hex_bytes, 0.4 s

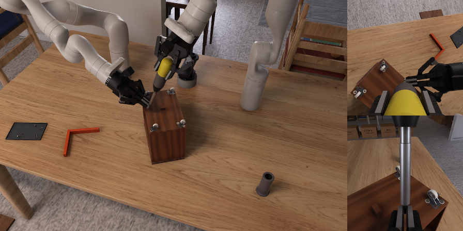R -102 729 785, 79 43 -43, -48 0 -88, 2. L -24 548 740, -47 88 -9, -76 -34 56, 37. Camera 967, 0 71 70, 100 -1 0

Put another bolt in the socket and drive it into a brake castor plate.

8618027F5800800800FB6800800800800800800B3B
